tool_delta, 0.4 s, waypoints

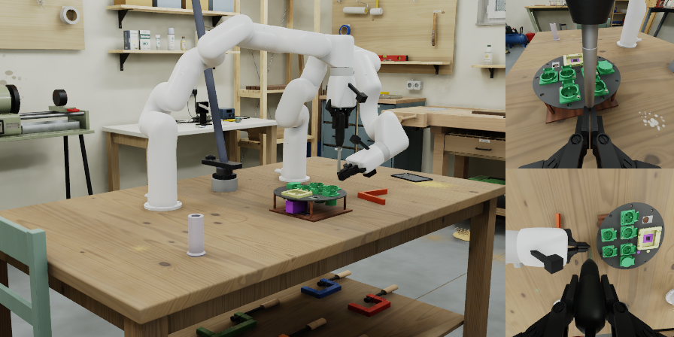R 294 212 2024, 0 100 -2, -80 -1 -60, 31. L 316 394 2036, -81 38 -46, -49 0 87, 2. Camera 498, 0 18 98, 100 0 0

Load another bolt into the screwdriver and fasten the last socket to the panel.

R501501500500500496469 L501500500500500500498
